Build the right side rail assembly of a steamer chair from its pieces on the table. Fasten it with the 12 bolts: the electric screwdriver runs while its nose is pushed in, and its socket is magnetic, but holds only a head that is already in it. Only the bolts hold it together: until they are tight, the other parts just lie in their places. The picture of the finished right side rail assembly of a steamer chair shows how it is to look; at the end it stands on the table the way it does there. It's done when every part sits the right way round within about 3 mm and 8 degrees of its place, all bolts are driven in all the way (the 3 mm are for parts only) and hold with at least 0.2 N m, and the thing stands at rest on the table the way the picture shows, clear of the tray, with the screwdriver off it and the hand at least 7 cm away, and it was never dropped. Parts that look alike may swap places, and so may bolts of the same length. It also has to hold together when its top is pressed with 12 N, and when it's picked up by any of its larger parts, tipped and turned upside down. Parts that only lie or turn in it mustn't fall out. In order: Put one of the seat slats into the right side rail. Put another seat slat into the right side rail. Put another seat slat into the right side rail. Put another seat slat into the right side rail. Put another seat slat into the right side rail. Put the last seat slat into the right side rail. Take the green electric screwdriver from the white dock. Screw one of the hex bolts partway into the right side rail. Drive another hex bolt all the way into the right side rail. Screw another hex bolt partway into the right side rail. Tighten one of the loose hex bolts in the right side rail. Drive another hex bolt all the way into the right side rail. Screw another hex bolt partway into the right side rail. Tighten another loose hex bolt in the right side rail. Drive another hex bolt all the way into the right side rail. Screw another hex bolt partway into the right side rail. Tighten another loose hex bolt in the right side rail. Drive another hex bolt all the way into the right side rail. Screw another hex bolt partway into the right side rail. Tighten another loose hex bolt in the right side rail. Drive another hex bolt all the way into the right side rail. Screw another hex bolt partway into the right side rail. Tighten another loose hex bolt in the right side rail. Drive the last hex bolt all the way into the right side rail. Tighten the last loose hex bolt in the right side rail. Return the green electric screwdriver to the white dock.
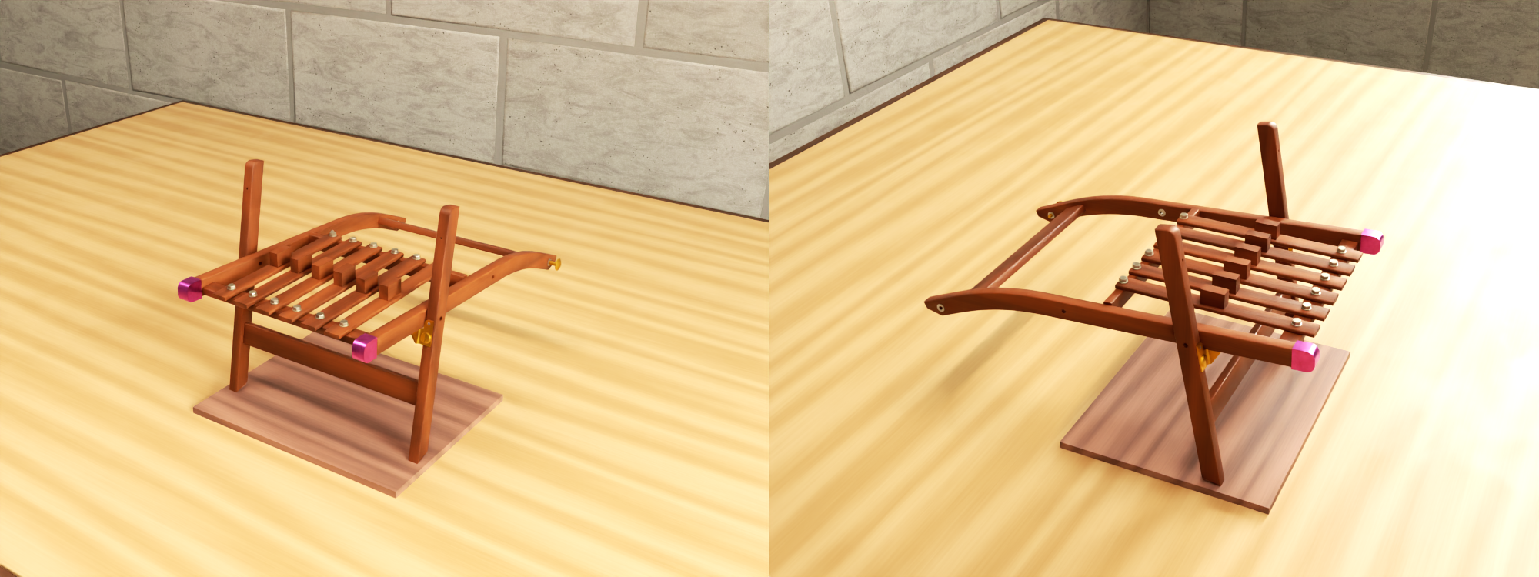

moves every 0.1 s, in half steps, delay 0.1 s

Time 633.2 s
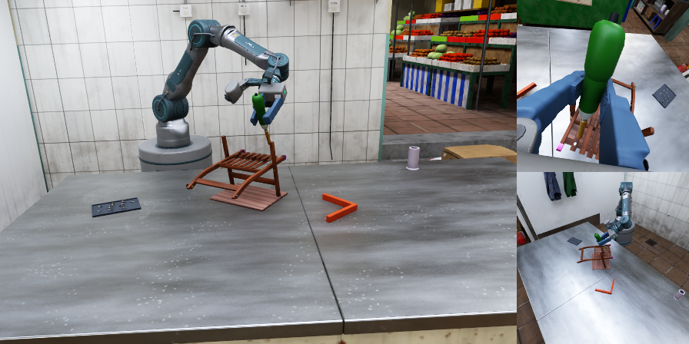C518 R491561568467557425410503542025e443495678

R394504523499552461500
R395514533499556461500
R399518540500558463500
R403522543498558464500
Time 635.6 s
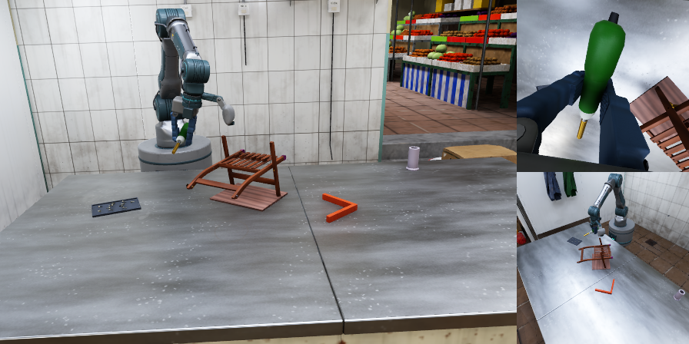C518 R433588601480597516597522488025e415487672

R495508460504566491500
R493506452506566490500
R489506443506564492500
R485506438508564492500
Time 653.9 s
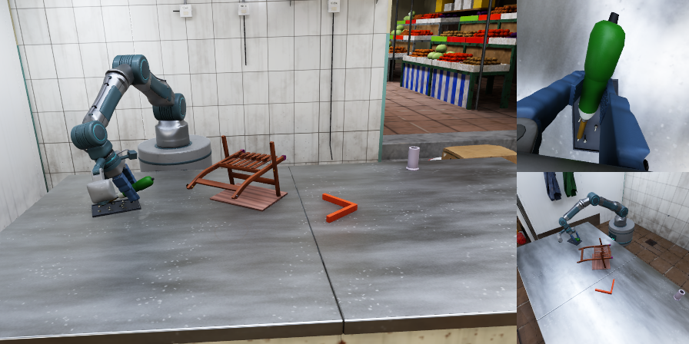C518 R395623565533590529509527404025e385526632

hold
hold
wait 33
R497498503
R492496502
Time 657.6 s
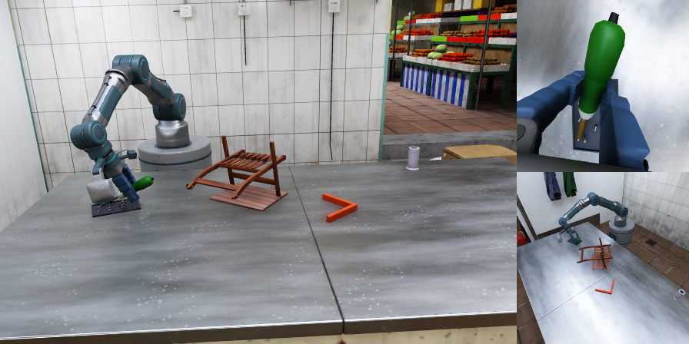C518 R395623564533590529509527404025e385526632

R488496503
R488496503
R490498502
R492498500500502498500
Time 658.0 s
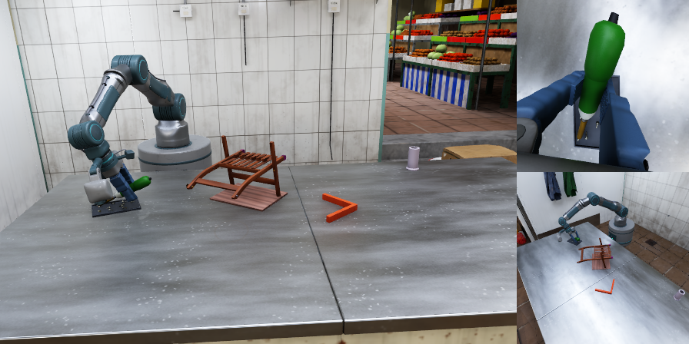C518 R393623565533590529509527404025e384526632

R493498496500506498500
R492496494500508498500
hold
R498498500
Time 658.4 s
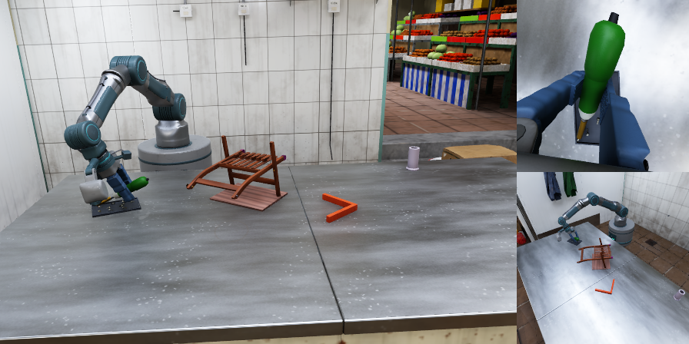C518 R391623563535590527506527404025e382527632

hold
hold
hold
hold
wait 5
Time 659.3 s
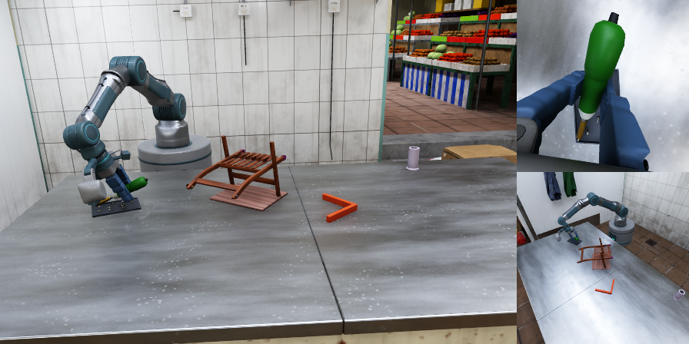C518 R391623563534590527505527404025e382527632

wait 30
R501496504
R502496510501494498500
R502496518505486497500
R503496522508480498500
R501496522506480499500
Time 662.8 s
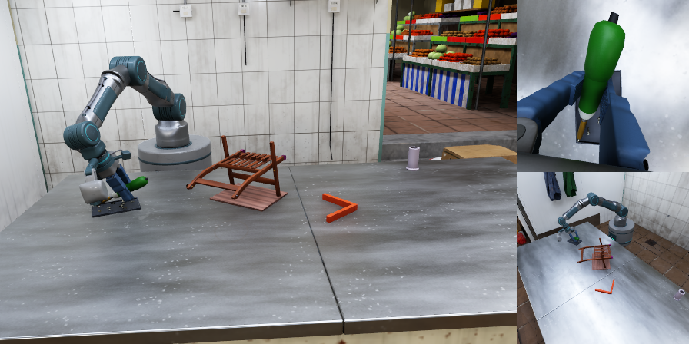C518 R391623565533589532512529405025e383528631

R500496516504486499500
hold
R499496502
R498496500
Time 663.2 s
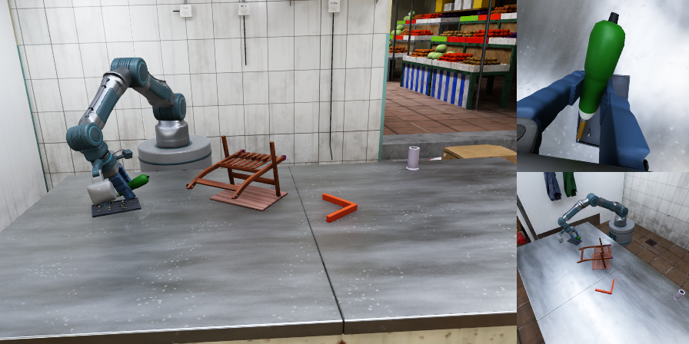C518 R391623568530588536519532407025e384528631

R498496499492504500500
R497496497484508500500
R497494497477512497500
R497494495475512500500
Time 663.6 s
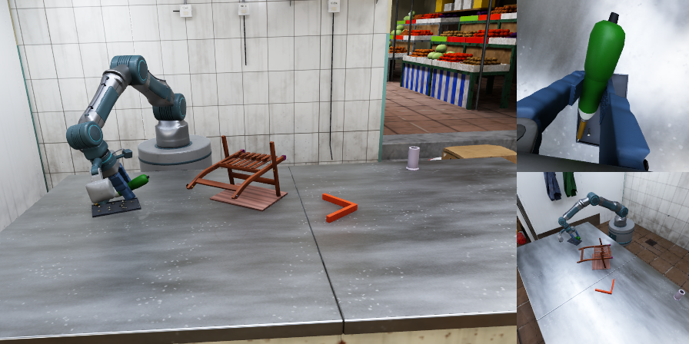C518 R391623567532590531517527405025e383525633

R499494494475512498500
R499494494475512498500
R499492496475512498500
R499492496477512499500
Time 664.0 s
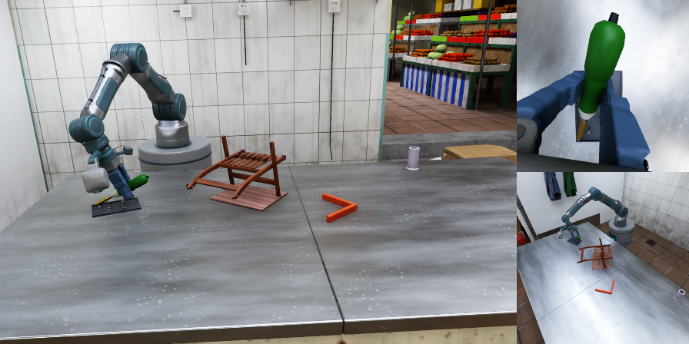C518 R390622566534593510508507401025e382513641

R498494499484510500500
hold
hold
hold
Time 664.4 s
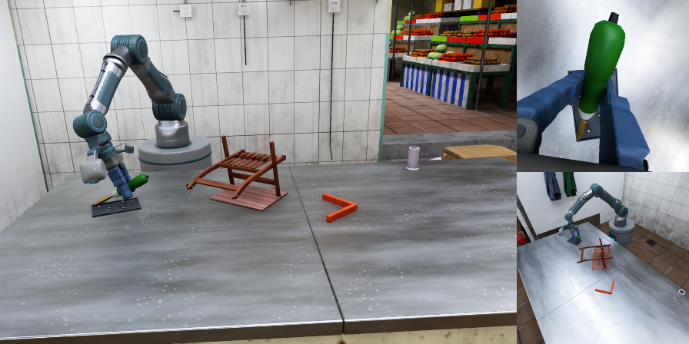C518 R390622565535594499503497400025e382509644

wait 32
R500496502
R504494501
R509488502
R513482501
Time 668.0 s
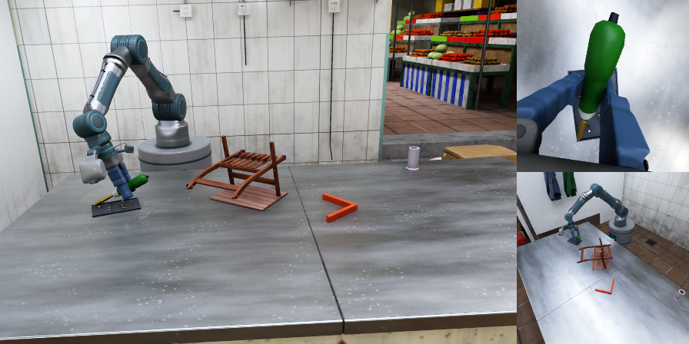C518 R390621565535594499503498400025e383509644

R516478496
R516478490
R515478486
R513480487
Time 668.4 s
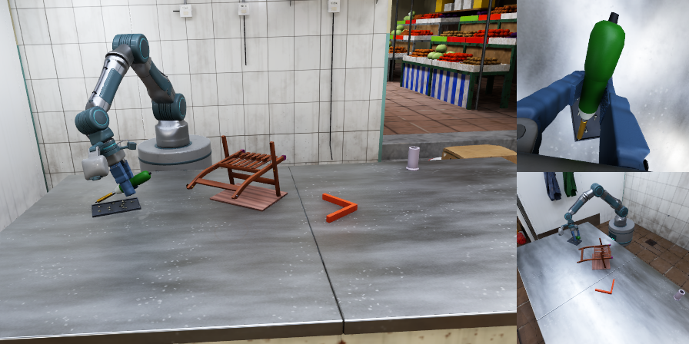C518 R393618563535594499503498400025e384508644

R508484490
R505490497
hold
hold
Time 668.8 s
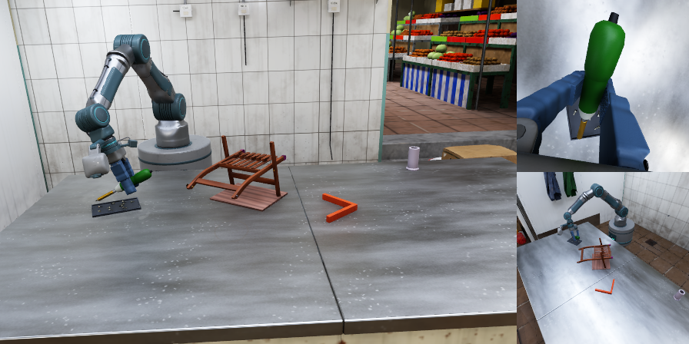C518 R395616561535594499503498400025e385509644

hold
hold
hold
hold
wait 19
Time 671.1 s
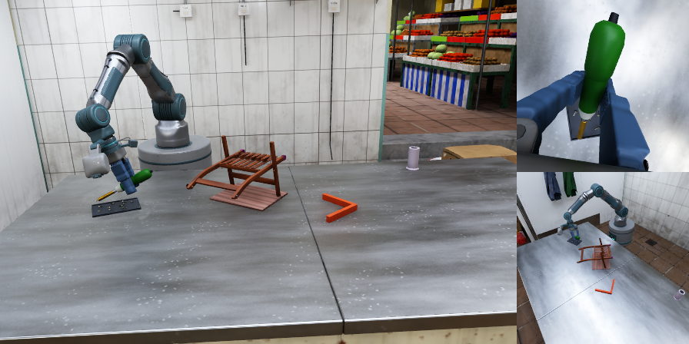C518 R395616561535594499503498400025e385509644

hold
hold
hold
hold
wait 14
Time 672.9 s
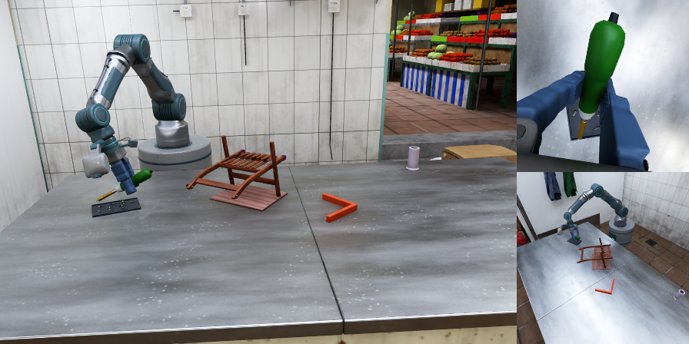C518 R395616561535594499503498400025e385509644

hold
hold
hold
hold
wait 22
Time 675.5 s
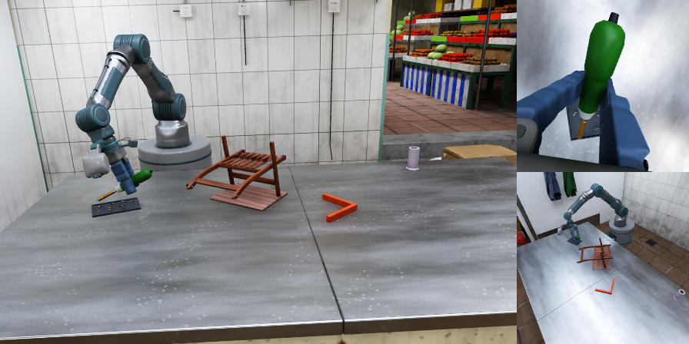C518 R395616561535594499503498400025e385509644

hold
hold
hold
hold
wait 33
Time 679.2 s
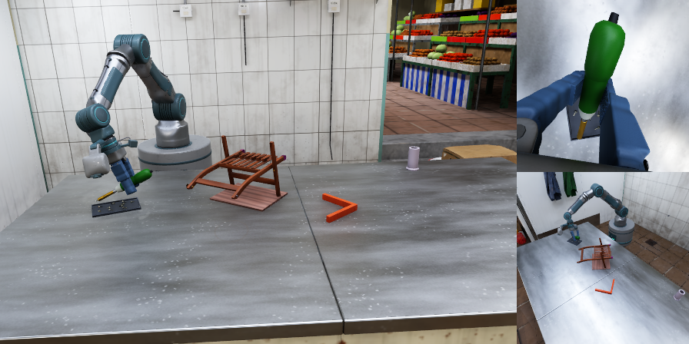C518 R395616561535594499503498400025e385509644

hold
hold
hold
hold
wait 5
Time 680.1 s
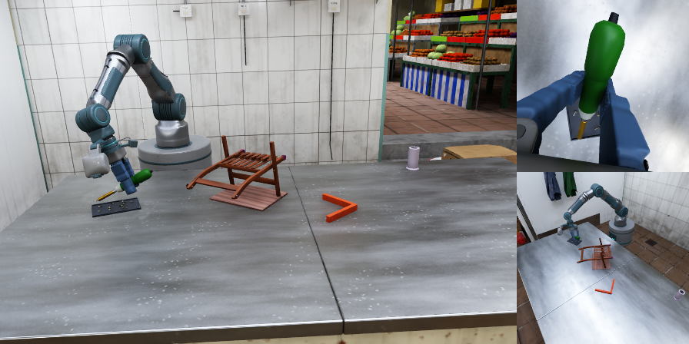C518 R395616561535594499503498400025e385509644

hold
hold
hold
hold
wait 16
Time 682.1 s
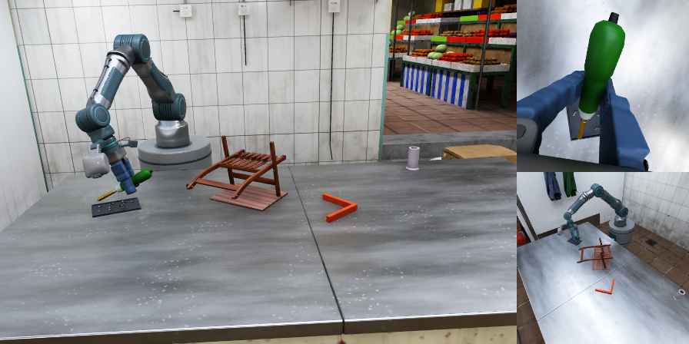C518 R395616561535594499503498400025e385509644

hold
hold
hold
hold
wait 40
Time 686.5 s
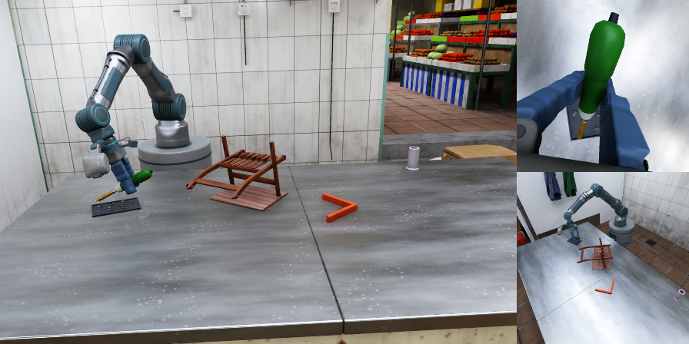C518 R395616561535594499503498400025e385509644

hold
hold
hold
hold
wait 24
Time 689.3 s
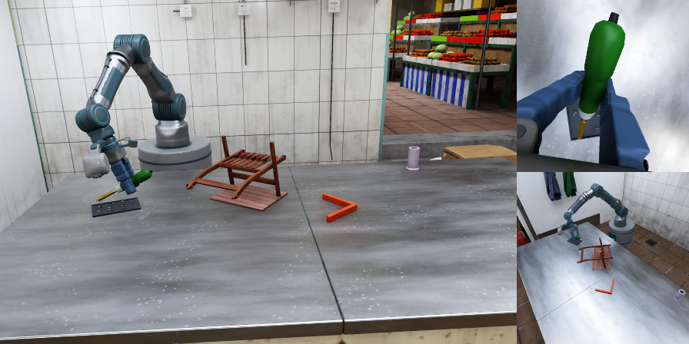C518 R395616561535594499503498400025e385509644

hold
hold
hold
hold
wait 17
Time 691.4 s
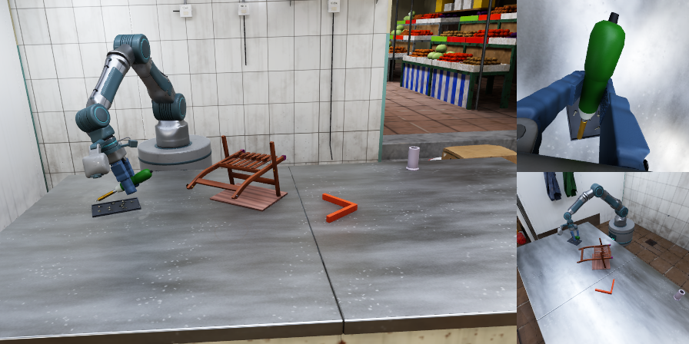C518 R395616561535594499503498400025e385509644

R500484502
R500466502
R513442501
R533426500500500498500
R557418499500500490500
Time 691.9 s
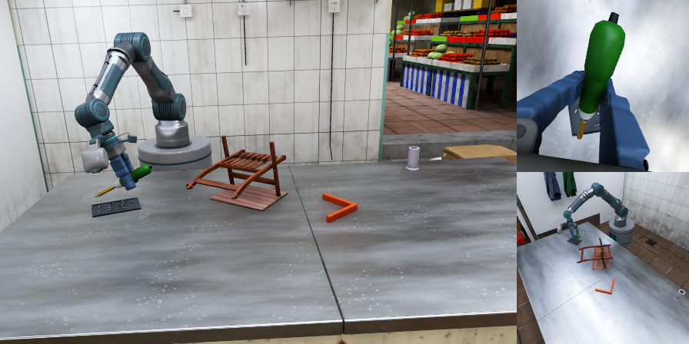C518 R396609561535594499503498400025e386505647

R574418499499500480500
R584422499500502473500
R590426497501502471500
R594430498501500469500
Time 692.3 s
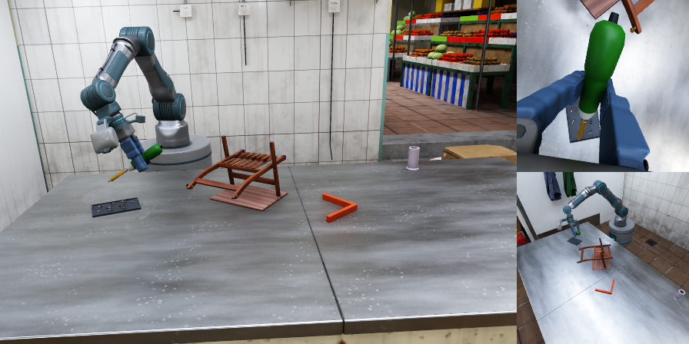C518 R411594561547588498501497400025e390501650

R594434498499500469500
R597436500499500469500
R597436500499502469500
R598440499499502469500
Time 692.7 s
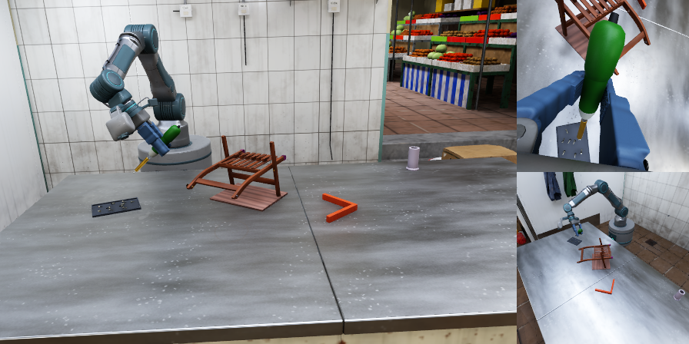C518 R430581560564577498500497400025e394500652

R600440497499500469500
R602442497501500471500
R600444497501500471500
R600444499501502469500
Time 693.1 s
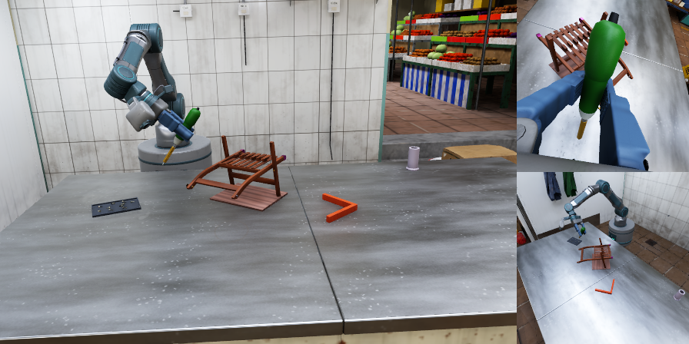C518 R450570559578563498499497400025e399500651

R598446499500502467500
R600446499500502465500
R600446497500500465500
R600446497500502465500
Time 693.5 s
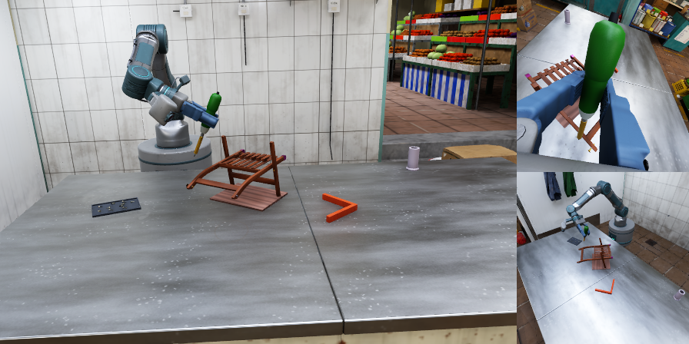C518 R471559558590544497498498400025e404502650

R600450497502502463500
R594458498501502461500
R585470496501502459500
R569496498501502469500
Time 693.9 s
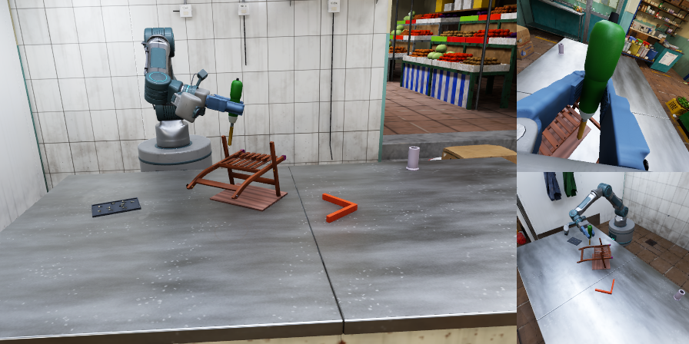C518 R491550557598521497497499400025e411506647

R551530498
R529552501501502496500
R511554504
R501546504
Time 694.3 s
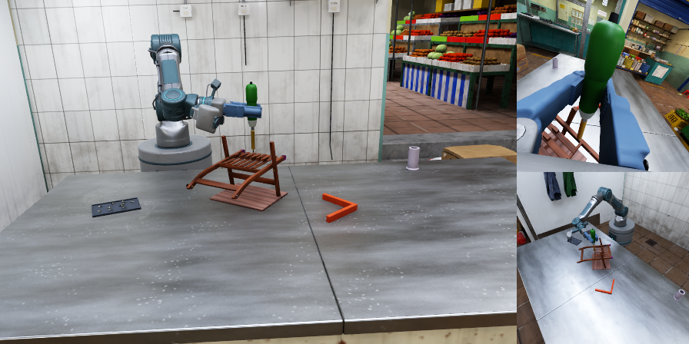C518 R500555557599511496496500400025e415510644

R496534501
R498522500
hold
hold
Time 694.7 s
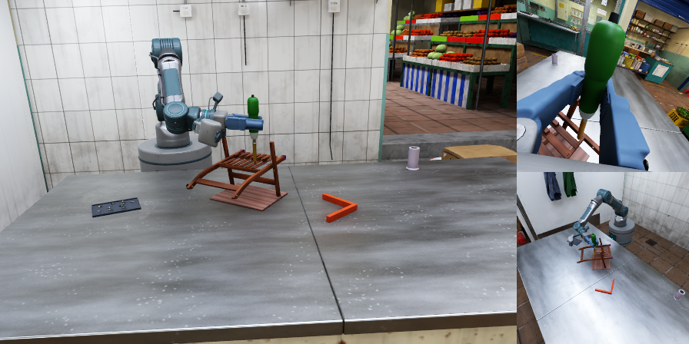C518 R501564557599510496496500400025e416513642

hold
R497496503
hold
hold
hold
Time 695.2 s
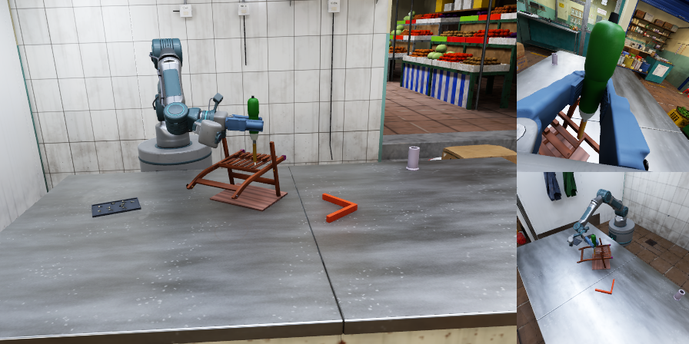C518 R501564557599511496496500400025e416513642

hold
hold
hold
hold
hold
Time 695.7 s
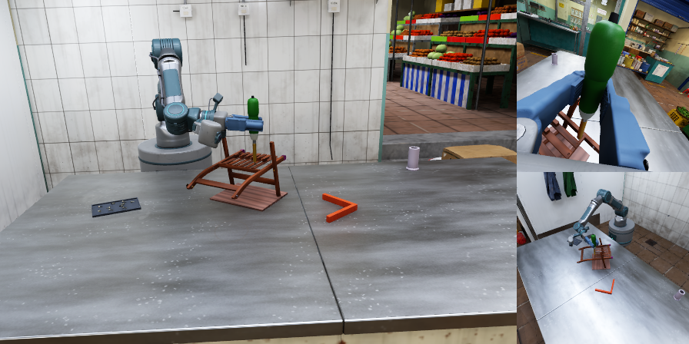C518 R501564557599511496496500400025e416513642

hold
hold
hold
hold
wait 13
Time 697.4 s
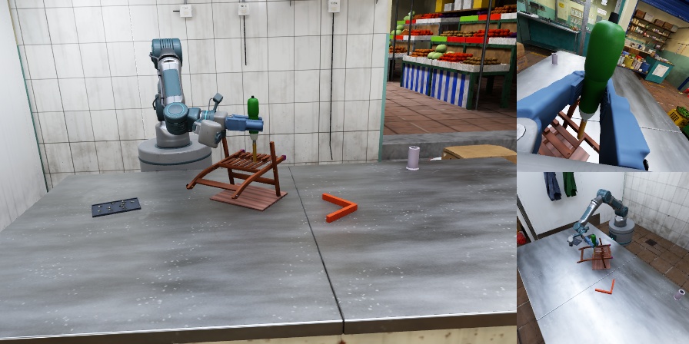C518 R501564557599511496496500400025e416513642

hold
hold
hold
hold
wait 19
